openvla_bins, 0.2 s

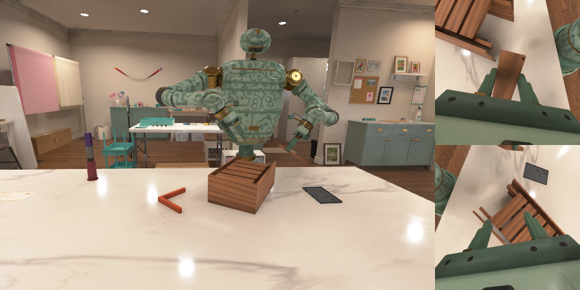R 98 -32 993, 58 78 24, 50 -11 -86, 66. L 351 18 1083, -56 82 14, 23 0 97, 43. Base. Camera 417, 2 -97 -23

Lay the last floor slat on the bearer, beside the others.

144 117 127 116 122 82 152 107 105 116 103 139 174 76 128 128 128
